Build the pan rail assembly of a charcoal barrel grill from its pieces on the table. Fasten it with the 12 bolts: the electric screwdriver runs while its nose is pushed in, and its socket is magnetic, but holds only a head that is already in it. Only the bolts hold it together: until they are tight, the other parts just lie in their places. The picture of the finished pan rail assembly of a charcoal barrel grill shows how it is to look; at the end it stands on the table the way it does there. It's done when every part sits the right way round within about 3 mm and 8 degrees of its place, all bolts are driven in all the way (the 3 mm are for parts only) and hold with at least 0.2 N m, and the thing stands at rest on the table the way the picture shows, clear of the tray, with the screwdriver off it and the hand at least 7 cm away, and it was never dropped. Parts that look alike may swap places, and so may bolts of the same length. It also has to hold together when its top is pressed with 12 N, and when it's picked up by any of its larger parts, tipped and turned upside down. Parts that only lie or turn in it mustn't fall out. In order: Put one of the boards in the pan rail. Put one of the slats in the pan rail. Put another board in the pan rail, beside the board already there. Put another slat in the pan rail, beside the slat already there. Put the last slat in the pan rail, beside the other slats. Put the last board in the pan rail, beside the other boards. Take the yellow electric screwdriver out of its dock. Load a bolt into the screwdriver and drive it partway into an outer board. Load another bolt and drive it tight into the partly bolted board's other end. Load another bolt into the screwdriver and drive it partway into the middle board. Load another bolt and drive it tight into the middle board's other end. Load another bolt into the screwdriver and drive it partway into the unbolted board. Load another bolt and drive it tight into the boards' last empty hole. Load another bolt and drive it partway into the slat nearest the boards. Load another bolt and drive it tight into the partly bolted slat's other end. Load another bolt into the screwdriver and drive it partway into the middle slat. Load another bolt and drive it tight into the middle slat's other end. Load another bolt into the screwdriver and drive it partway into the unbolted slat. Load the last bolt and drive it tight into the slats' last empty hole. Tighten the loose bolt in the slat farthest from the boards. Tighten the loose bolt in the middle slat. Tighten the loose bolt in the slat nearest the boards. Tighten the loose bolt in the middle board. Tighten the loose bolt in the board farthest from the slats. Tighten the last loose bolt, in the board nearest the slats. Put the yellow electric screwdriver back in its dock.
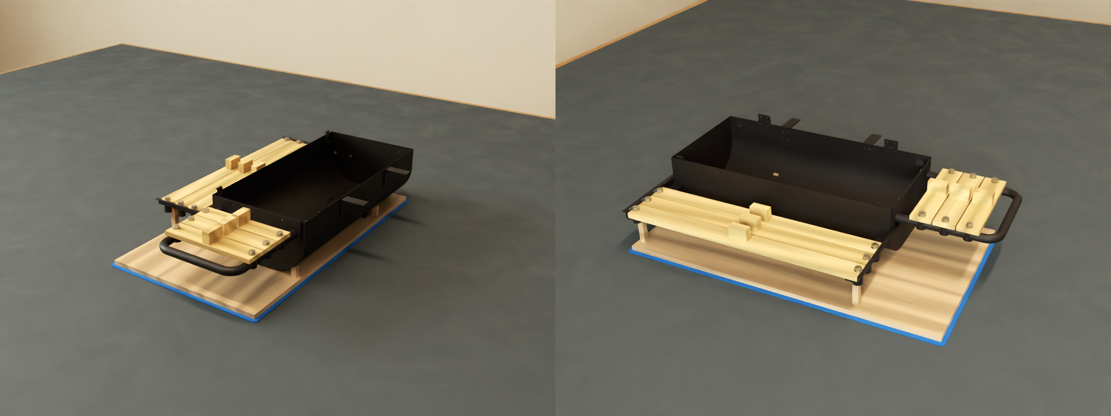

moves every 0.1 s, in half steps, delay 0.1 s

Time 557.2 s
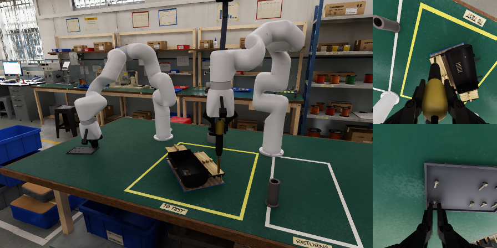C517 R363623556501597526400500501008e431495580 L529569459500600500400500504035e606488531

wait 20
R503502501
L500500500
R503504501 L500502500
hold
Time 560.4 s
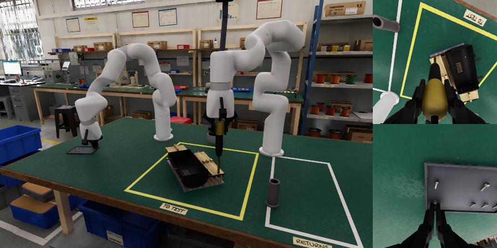C517 R363624557500597526400500501002e431495580 L529570459501600500400501504035e606488531

R502502499
L500500500
hold
hold
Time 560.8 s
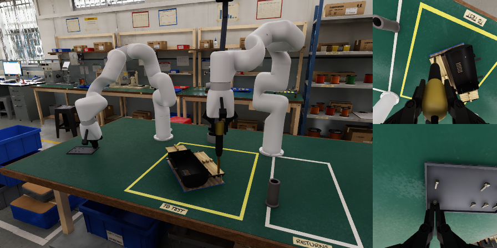C517 R363624557500597526400500501002e431495580 L529570459501600500400501504035e606488531

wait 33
R502498499 L500502500
R503488501 L501506502
R511476500 L501510502
R524468496498498501500 L501512502
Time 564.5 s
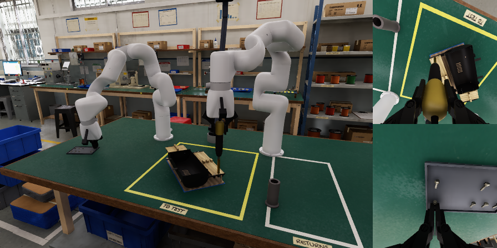C517 R364622557501597526400500501002e433494581 L529570459500600500400500503035e606488531

R548472487492492501500 L500510500
R578480481483480500500
R590488478471470497500
R582494479464462494500
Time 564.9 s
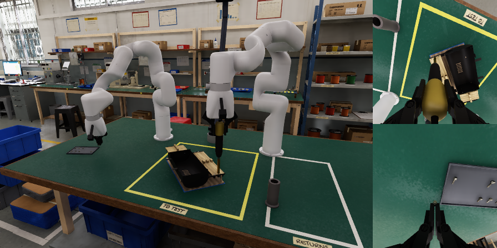C517 R378617553498599515401500488002e446489589 L529571459501600500400501503035e605488531

R576496481461458491500 L500510500
R580496480459456487500
R580492480460456484500
R580492480462456482500
